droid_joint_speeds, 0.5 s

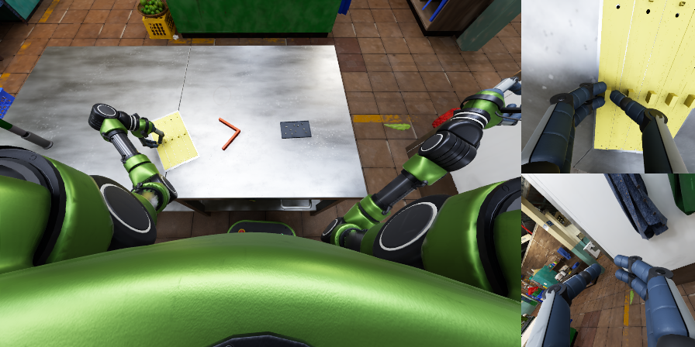R joints 40 2 136 12 -28 114, 456 -607 1188, 38 -92 -5, -75 -27 -61, 19, tips 0 -19 145, 12 17 146, -12 17 147. L joints 43 24 79 41 -106 90, 508 520 787, 0 0 -100, 53 -85 0, 5, tips 0 11 145, 12 -11 147, -12 -11 146. Torso joints 560. Base. Camera 89 4 1539, 36 2 -93, 6 -100 0

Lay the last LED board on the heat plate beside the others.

[0.00, 0.00, 0.00, 0.00, 0.00, 0.00, 0.85, 0.000, 0.000, 0.000, 0.000, 0.000, 0.000, 0.000, 0.000, 0.000, 0.00, 0.01, -0.01, 0.00, 0.00, 0.00, 0.95, 0.000, 0.005, 0.001, 0.000, -0.005, 0.000, 0.000, -0.005, 0.002, 0.000, 0.000, 0.000, 0.000]
